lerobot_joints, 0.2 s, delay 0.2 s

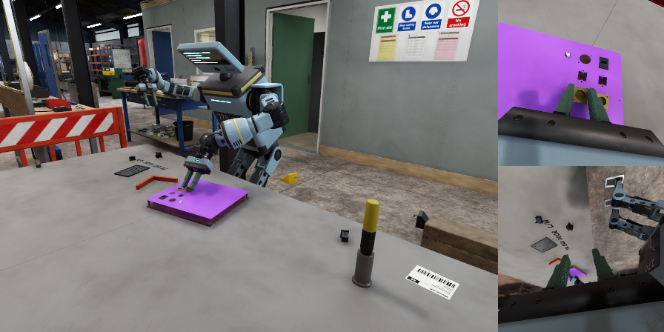R joints 123 83 -67 110 -55 96 124, 405 -367 295, 3 50 -86, -100 -1 -4, 42. L joints 118 55 -110 97 35 -53 -95, 660 375 56, 70 19 -69, 27 -96 0, 27. Torso joints 361. Base. Camera 1273 1349 523, -66 -68 -32, -71 70 0
{"right_j1.pos": 122.5, "right_j2.pos": 83.1, "right_j3.pos": -66.8, "right_j4.pos": 109.6, "right_j5.pos": -55.1, "right_j6.pos": 95.7, "right_j7.pos": 124.1, "right_grip.pos": 38, "left_j1.pos": 118.0, "left_j2.pos": 55.2, "left_j3.pos": -109.6, "left_j4.pos": 97.4, "left_j5.pos": 34.8, "left_j6.pos": -53.0, "left_j7.pos": -94.9, "left_grip.pos": 25, "t1.pos": 360.9, "forward.pos": 0.0, "left.pos": 0.0, "turn_left.pos": 0.0}

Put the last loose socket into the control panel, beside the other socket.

{"right_j1.pos": 122.5, "right_j2.pos": 83.1, "right_j3.pos": -66.8, "right_j4.pos": 109.6, "right_j5.pos": -55.1, "right_j6.pos": 95.7, "right_j7.pos": 124.1, "right_grip.pos": 38, "left_j1.pos": 116.9, "left_j2.pos": 54.9, "left_j3.pos": -109.6, "left_j4.pos": 96.8, "left_j5.pos": 33.7, "left_j6.pos": -52.4, "left_j7.pos": -94.1, "left_grip.pos": 0, "t1.pos": 360.8, "forward.pos": 0.0, "left.pos": 0.0, "turn_left.pos": 0.0}
